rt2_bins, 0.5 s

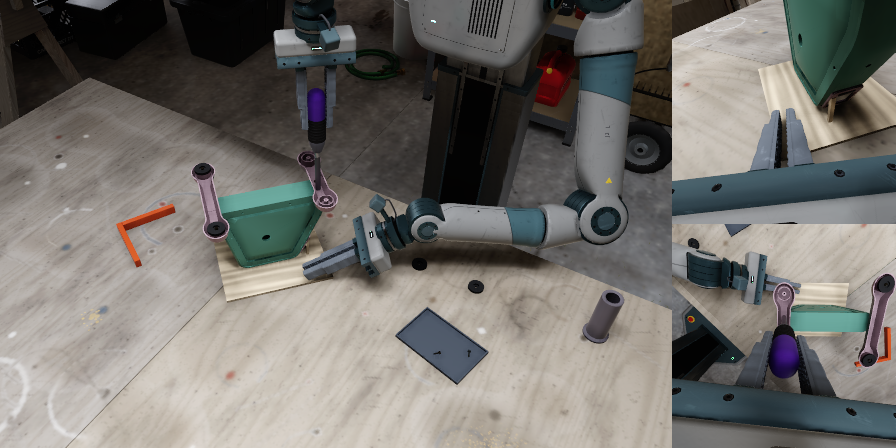R 510 -106 341, 1 1 -100, 66 -75 0, 33. L 583 -80 22, 56 -69 -46, -78 -63 -1, 8. Base. Camera 1266 411 976, -61 -38 -70, -53 84 0

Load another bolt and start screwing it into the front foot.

0 123 131 127 122 116 128 209 128 128 128 128 128 128 237 128 128 128
